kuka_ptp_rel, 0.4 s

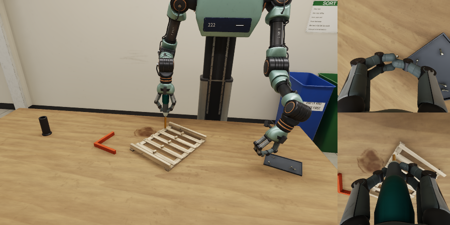R joints -27 15 123 13 -95 -84, 276 -285 131, 2 -1 -100, -4 100 -1, 21, tips 0 -20 145, 12 20 146, -12 16 146. L joints 19 2 59 26 -80 -76, 505 160 51, -1 -40 -92, -34 86 -38, 0, tips 0 5 128, 12 -5 129, -12 -4 130. Torso joints 864. Base. Camera 1306 -138 605, -90 -11 -43, -13 99 1

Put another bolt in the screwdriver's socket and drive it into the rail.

R: GRIP(6.2)
L: PTP_REL {A1 1.18, A2 -0.97, A3 -2.41, A4 4.75, A5 1.06, A6 29.90}
L: GRIP(0.1)
